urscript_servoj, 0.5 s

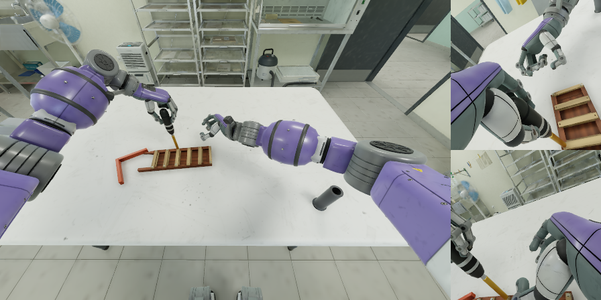R joints 89 26 -87 82 25 -14 117, 604 97 905, 2 88 -48, 100 -2 1, 28, tips 16 17 107, 16 78 107, 6 43 75, -10 40 66. L joints 87 37 -41 62 89 -82 -55, 611 217 953, 0 -7 -100, -36 93 -6, 22, tips 15 -25 125, 24 -62 125, 6 -61 126, -10 -43 56. Torso joints 430. Base. Head 0 50. Camera 164 0 1307, 64 0 -77, 0 -100 0
servoj([1.5491, 0.4487, -1.5253, 1.4282, 0.4299, -0.2410, 2.0345]) # right
rq_move(179) # right
set_thumb([0.016, 0.017, 0.107]) # right
set_index([0.016, 0.078, 0.107]) # right
set_middle([0.006, 0.043, 0.075]) # right
set_ring([-0.010, 0.040, 0.066]) # right
servoj([1.5257, 0.6380, -0.7131, 1.0846, 1.5568, -1.4368, -0.9658]) # left
rq_move(197) # left
set_thumb([0.015, -0.025, 0.125]) # left
set_index([0.024, -0.062, 0.125]) # left
set_middle([0.006, -0.061, 0.126]) # left
set_ring([-0.010, -0.043, 0.056]) # left
set_torso([0.430])
set_base([0.000, 0.000, 0.0000])
set_head([0.0000, 0.8732])

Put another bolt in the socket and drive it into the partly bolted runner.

servoj([1.5504, 0.4474, -1.5268, 1.4258, 0.4314, -0.2398, 2.0344]) # right
rq_move(181) # right
set_thumb([0.016, 0.017, 0.106]) # right
servoj([1.5173, 0.6348, -0.7132, 1.0778, 1.5548, -1.4288, -0.9755]) # left
rq_move(237) # left
set_thumb([0.016, -0.047, 0.118]) # left
set_index([0.022, -0.053, 0.122]) # left
set_middle([0.006, -0.050, 0.120]) # left
